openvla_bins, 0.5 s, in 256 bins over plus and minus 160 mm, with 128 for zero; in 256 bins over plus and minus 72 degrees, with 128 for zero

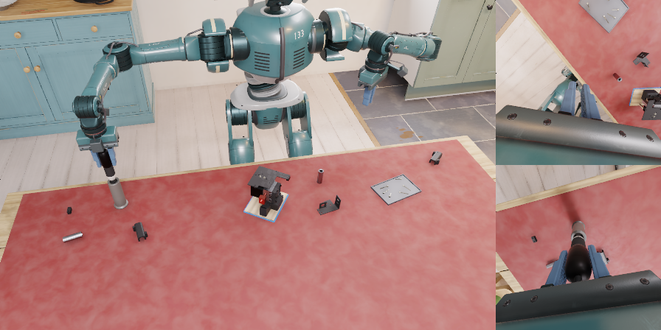R -443 -9 1247, 2 73 68, 99 -13 11, 34. L 406 -219 1347, 1 73 68, -65 52 -55, 11. Base. Camera 1029, -1 -74 -68

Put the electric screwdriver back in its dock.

128 132 132 128 128 128 0 128 128 128 128 128 128 25 128 128 128
